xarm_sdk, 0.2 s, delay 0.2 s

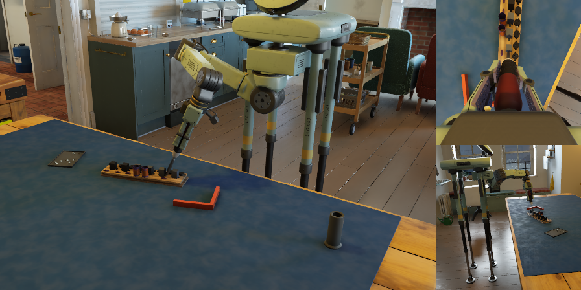R 568 -156 163, 12 -37 -92, -94 -35 2, 30. Base. Camera 1690 680 707, -79 -49 -37, -53 85 2
arm.set_servo_cartesian([568.4, -156.1, 163.1, 178.6, -23.1, -68.8])
arm.set_gripper_position(213)
base.move(0.0, 0.0, 0.0)

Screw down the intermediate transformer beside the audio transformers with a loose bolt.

arm.set_servo_cartesian([567.6, -154.2, 166.5, 178.5, -23.1, -68.8])
arm.set_gripper_position(5)
